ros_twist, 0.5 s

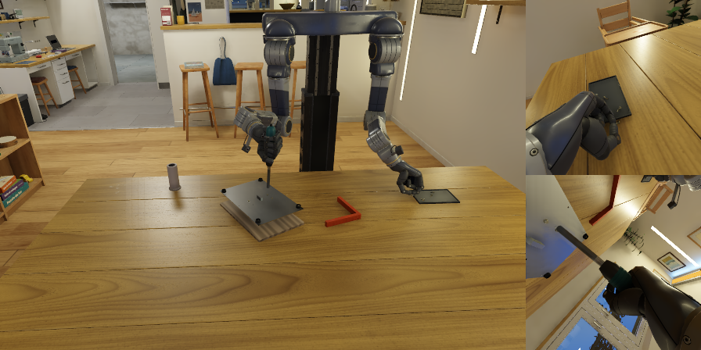R 537 -286 229, 97 -19 -11, 17 96 -21, 0, tips 35 64 103, 20 38 68, 5 36 68, -9 33 64, -22 30 62. L 436 249 11, 40 1 -91, 7 -100 2, 0, tips 18 -39 106, 19 -51 108, 7 -44 64, -10 -42 57, -22 -41 52. Base. Camera 1568 -333 677, -90 3 -44, 4 100 -2

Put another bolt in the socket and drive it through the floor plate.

right_twist: {linear: {x: -0.068, y: 0.180, z: -0.019}, angular: {x: -0.39, y: -0.05, z: 0.61}}
right_gripper: {position: 0.000}
right_thumb: {thumb_x: 0.000, thumb_y: 0.000, thumb_z: 0.000}
right_index: {index_x: 0.000, index_y: 0.000, index_z: 0.000}
right_middle: {middle_x: 0.000, middle_y: 0.000, middle_z: 0.000}
right_ring: {ring_x: 0.000, ring_y: 0.000, ring_z: 0.000}
right_little: {little_x: 0.000, little_y: 0.000, little_z: 0.000}
left_twist: {linear: {x: 0.021, y: -0.028, z: -0.002}, angular: {x: 0.02, y: 0.00, z: -1.40}}
left_gripper: {position: 0.000}
left_thumb: {thumb_x: 0.000, thumb_y: 0.000, thumb_z: 0.000}
left_index: {index_x: 0.000, index_y: 0.000, index_z: 0.000}
left_middle: {middle_x: 0.000, middle_y: 0.000, middle_z: 0.000}
left_ring: {ring_x: 0.000, ring_y: 0.000, ring_z: 0.000}
left_little: {little_x: 0.000, little_y: 0.000, little_z: 0.000}
cmd_vel: {linear: {x: 0.000, y: 0.000}, angular: {z: 0.000}}
